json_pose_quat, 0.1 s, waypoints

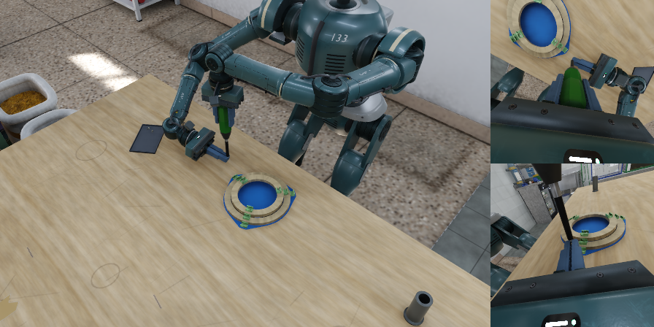R 438 -108 826, -26 94 -22, 96 27 0, 2. L 436 -96 988, 0 0 -100, 36 -93 1, 33. Base. Camera 1043 619 1759, -48 -51 -72, -70 71 -3
{"right": {"position": [0.438, -0.108, 0.826], "rotation": [0.498, -0.472, -0.620, -0.380], "gripper": 0.002}, "left": {"position": [0.436, -0.096, 0.988], "rotation": [0.002, 0.983, 0.185, 0.002], "gripper": 0.033}, "base": [0.000, 0.000, 0.000]}

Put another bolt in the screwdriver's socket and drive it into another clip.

{"right": {"position": [0.438, -0.108, 0.825], "rotation": [0.498, -0.473, -0.620, -0.380], "gripper": 0.000}, "left": {"position": [0.435, -0.096, 0.989], "rotation": [0.001, 0.971, 0.241, -0.001], "gripper": 0.000}}
